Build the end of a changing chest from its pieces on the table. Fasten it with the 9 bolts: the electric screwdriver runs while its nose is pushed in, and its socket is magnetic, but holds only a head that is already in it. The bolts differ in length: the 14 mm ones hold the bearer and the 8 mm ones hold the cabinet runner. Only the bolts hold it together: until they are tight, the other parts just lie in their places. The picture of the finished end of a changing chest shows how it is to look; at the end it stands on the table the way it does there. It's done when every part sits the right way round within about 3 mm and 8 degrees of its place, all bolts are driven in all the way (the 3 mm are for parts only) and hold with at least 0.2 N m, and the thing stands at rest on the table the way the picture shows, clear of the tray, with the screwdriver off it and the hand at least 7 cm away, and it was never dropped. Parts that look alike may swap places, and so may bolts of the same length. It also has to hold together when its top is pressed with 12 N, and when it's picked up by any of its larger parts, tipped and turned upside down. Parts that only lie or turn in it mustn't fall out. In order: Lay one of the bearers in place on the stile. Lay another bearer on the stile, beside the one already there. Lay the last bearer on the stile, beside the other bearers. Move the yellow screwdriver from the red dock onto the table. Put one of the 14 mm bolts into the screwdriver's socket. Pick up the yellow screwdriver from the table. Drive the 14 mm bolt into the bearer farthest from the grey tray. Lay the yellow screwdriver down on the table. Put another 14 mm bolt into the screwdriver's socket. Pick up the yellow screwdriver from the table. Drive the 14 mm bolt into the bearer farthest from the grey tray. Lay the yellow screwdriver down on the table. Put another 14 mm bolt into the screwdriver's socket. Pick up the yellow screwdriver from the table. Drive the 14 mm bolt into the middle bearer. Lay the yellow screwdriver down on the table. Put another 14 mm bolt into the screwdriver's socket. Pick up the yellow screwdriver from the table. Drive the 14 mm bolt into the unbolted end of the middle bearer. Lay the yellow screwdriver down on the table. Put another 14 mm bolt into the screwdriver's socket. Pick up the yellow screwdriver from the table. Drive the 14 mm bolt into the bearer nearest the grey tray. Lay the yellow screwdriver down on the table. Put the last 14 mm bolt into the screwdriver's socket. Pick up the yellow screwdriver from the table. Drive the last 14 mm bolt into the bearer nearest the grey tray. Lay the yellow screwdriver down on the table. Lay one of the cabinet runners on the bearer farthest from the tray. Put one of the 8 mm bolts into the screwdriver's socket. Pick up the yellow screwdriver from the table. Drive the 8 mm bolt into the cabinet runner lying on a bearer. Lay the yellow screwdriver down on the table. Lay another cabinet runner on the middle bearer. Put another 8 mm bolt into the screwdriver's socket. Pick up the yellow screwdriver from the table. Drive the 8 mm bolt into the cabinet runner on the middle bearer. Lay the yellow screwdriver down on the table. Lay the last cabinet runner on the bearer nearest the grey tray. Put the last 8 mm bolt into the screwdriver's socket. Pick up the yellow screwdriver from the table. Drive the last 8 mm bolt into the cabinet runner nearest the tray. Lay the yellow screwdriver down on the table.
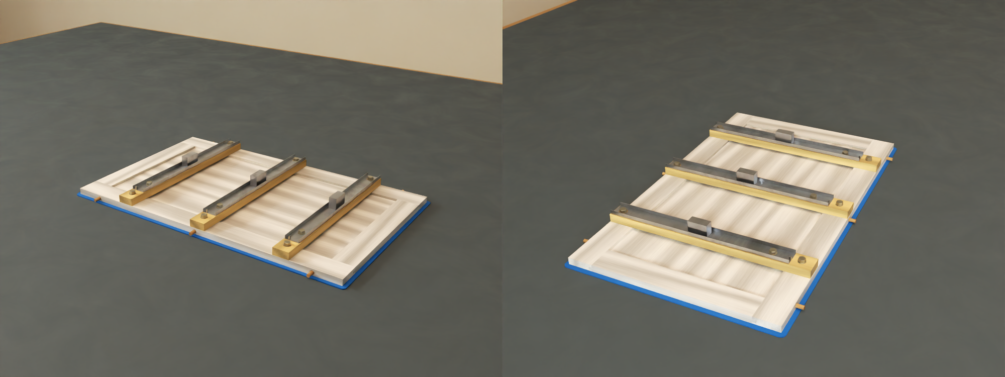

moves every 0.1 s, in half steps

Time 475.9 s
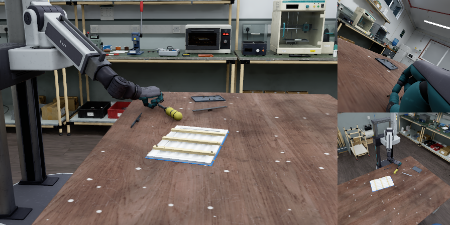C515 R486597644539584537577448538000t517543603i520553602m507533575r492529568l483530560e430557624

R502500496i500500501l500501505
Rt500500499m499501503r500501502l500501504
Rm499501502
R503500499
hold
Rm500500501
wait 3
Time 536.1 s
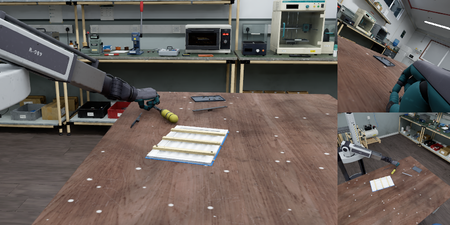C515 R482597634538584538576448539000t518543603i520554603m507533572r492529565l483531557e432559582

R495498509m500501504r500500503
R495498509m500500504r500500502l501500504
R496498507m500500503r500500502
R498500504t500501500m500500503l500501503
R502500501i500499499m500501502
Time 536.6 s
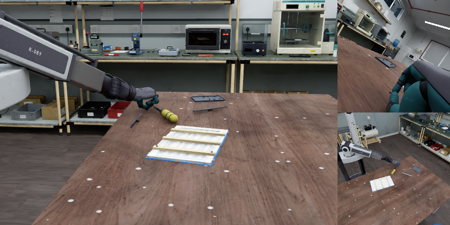C515 R481597637538584538576448539000t518543602i519554603m507533578r492530571l483531562e431559584

Rm500501502l500501502
Rr499500500l500500502
R501498498
hold
R501498498t500501499
R501492498t500503498i500497498m500500499r500500498l501500499
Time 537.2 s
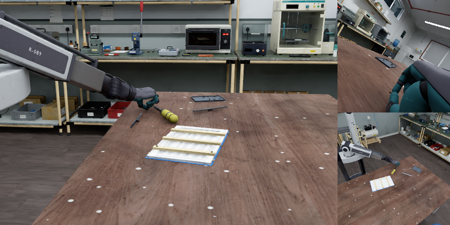C515 R481597637538584538576448539000t518543603i519554603m507534579r491530572l482531564e431559584

R501484498m500499497r500500496l501500498
R501476498m500499496r500499496l501500497
R504470497499500502500m500499496r500499496l501500497
R505476496497500505500m500499496r500500496
R504486493495500509500
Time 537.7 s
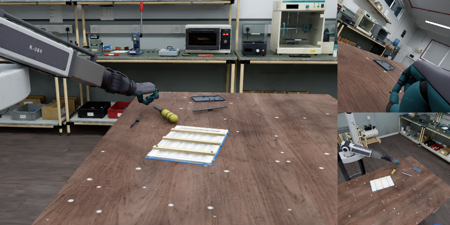C515 R481591637536585537577450539000t518543603i519554603m507533575r492529568l483531560e431553584

R504494493497500510500m500500498r500500497l501500499
R503498495497500510500r500500497
R505498496495500511500
R505498494495500511500
R504498493495500511500
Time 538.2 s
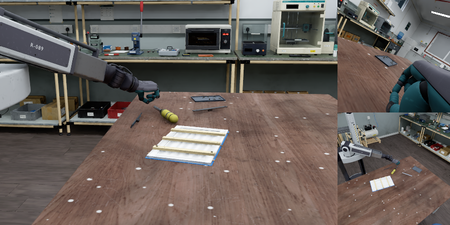C515 R481591635528590534581459541000t518543603i519554603m507533573r492529566l483531559e434549584

R504498493495500511500
R505498494496500512500
R505498494495500513500
R504498493494500512500
R504498493493500514500
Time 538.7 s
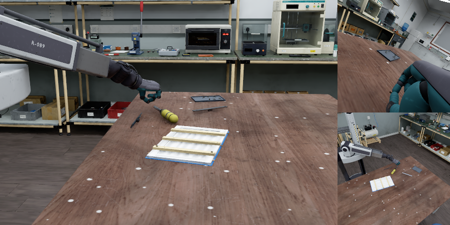C515 R482591634519594529585470543000t518543603i519554603m507533573r492529566l483531559e437544584

R505498494494500517500
R506498492494500517500
R507498490493500519500
R507498490490500520500
R507498490489500521500
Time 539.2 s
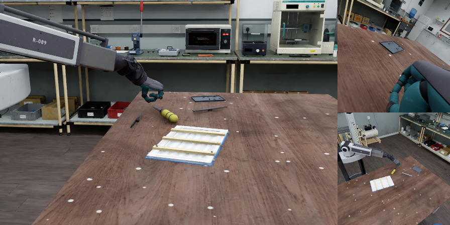C515 R482591632503597522589487544000t518543603i520554603m507533573r492529566l483531559e444539585

R507498490491500522500
R508498488490500524500
R506498488490500524500
R508498488491500522500
R508498488491500522500
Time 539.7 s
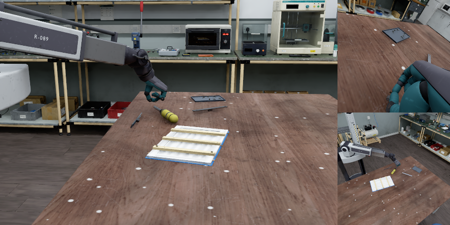C515 R483591629483598513589510544000t518543603i520554603m507533573r492529565l483531559e453534587

R508500488488500523500
R507500490489500521500
R507498490491500522500
R508498488491500522500
R507500490491498522500
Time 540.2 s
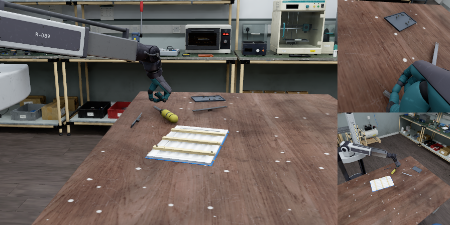C515 R484591626463593504585532542000t518543603i520554603m507533573r492529565l483531559e464531590

R507502490491500522500
R506500492492500516500
R504500493495500511500
hold
R501500498499500502500
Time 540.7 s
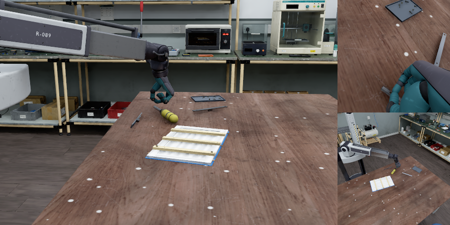C515 R484591624452588499580544540000t518543603i520554603m507533573r492529565l483531559e471530592

hold
hold
hold
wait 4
R501500503498500504500
R499500506497500510500
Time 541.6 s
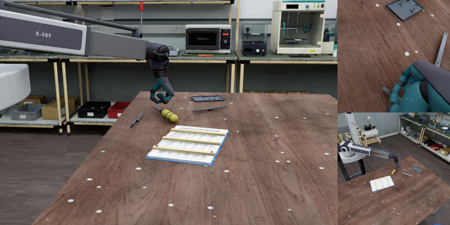C515 R484591625450587498579547540000t518543603i520554603m507533573r492529565l483531559e471531592

R495502513495500513500
R494504517492500516500
R493504519491498518500
R493502519493498519500
R493504519494500517500
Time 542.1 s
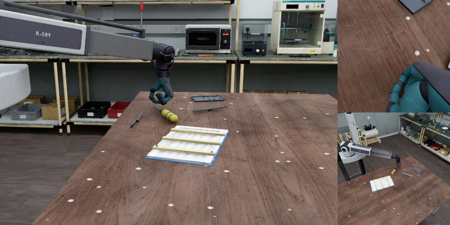C515 R481592630438578492571561536000t518543603i520554603m507533573r492529565l483531559e477532600

R494508517495500515500
R495514513495500509500
R497516510
R499516502499500502500
R502512496
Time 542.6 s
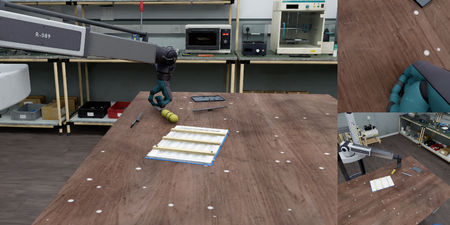C515 R480596633433574490567566534000t518543603i520554603m507533573r492529565l483531559e479535606

R503508495
R503502495
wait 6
Rt501505497i501496498m500500499l501500500
R502500496m500500498r500500498
R503500495l501500499
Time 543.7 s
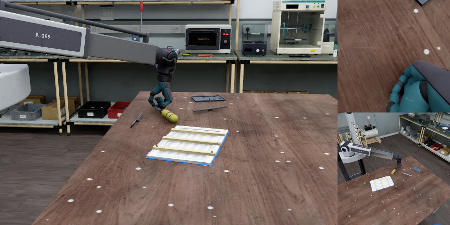C515 R480596632433574490567566534000t518543603i520554603m507533573r492529565l483531558e480536605

Rt501505496m500500498r500500498
R504498497501500498500i501495497
hold
R502498496
R502498496
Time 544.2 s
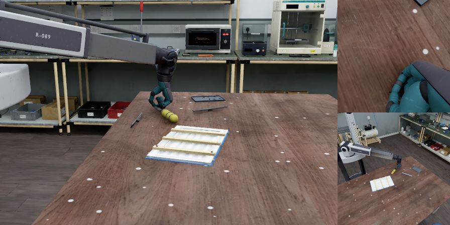C515 R480596632434574490568565535000t519543603i521554603m507533570r492529564l483531557e480536605

R502498496504500497500t500506496
R500498496505500489500r499500498
R500500496508500484500
R500500496510500480500
R502500496510500480500
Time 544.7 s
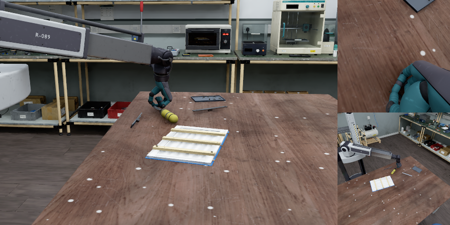C515 R480596631442581494574556538000t519543603i521554603m507533570r492529564l483531557e474536601

R502498496508500479500
R502498496508502479500
R500496496510502480500t500504498i500496497
R498498495510500480500
R503500499497500505500
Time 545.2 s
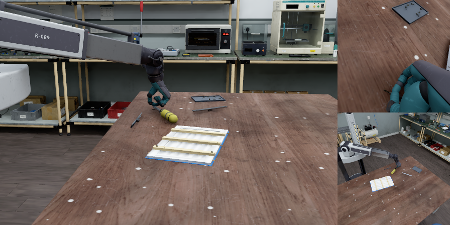C515 R481596631458591502583538541000t518545602i520553602m507533570r492528564l483531557e465535596

hold
hold
hold
hold
R501500498
R500500500t500502499i501497498
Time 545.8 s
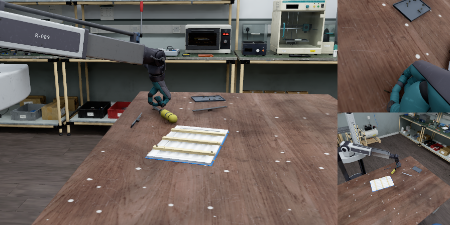C515 R481596631452588499580544540000t518545602i520553602m507533570r492528564l483531557e468535598

R498500504t500501500i500498499
R498500508m500500501r500501500l501500501
R497498510t500500501i500499499m500500503r500501501l501500503
R497498510m500500504r500501502l501500504
R497498510m500500505r499501503l501500504
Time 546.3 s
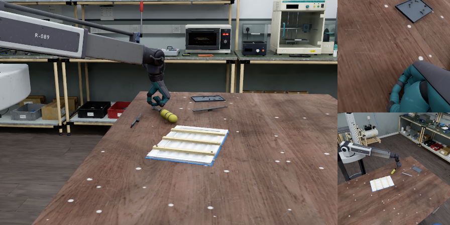C515 R480596634452588499580544540000t518544603i520553602m507533573r492529566l483531559e467535600

R498500508m500501504r499500503l500500504
R496500507t500500499i500499500m499501504l500501504
R496498507t500500499r500500502
Rt500499500m500500503l501501503
Rt500500501m500500502r500500501
